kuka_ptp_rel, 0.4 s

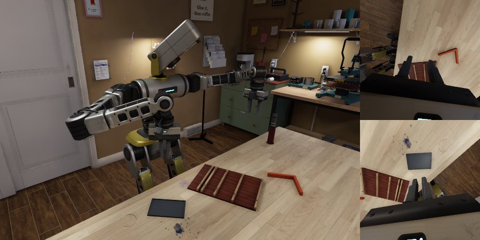R joints 79 56 -66 117 -89 105 96, 384 -225 256, -1 1 -100, -57 -82 0, 11. L joints 92 78 -74 111 -83 106 -52, 374 370 295, 1 -1 -100, 100 7 1, 40. Torso joints 421. Base. Camera 981 -655 679, -71 60 -36, 64 77 0

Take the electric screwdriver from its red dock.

L: PTP_REL {A1 -3.20, A2 7.90, A3 0.14, A4 -9.22, A5 -3.63, A6 -2.00, A7 -5.84}
L: GRIP(51.9)
